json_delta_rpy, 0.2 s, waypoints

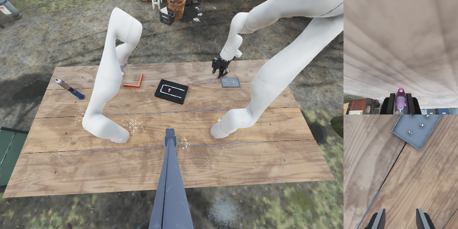R 423 -334 175, 0 1 -100, -86 -50 -1, 42. L 565 497 39, 36 64 -68, -87 49 0, 14. Camera -104 -3 800, 36 -2 -93, -5 -100 0

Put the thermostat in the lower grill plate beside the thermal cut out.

{"right": {"position": {"x": 4.1, "y": 29.2, "z": 7.6}, "rotation": {"roll": 7.1, "pitch": 0.2, "yaw": 0.0}}, "left": {"position": {"x": -2.3, "y": -5.8, "z": 31.7}, "rotation": {"roll": -3.6, "pitch": -0.9, "yaw": -0.7}, "grip": 0.00}}
